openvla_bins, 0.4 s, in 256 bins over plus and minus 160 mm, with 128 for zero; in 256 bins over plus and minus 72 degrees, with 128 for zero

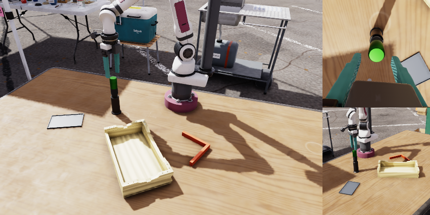R -214 -154 1068, -4 83 56, -53 46 -71, 52. Camera 688, 2 -83 -56

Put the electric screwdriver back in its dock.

128 116 120 128 128 128 164
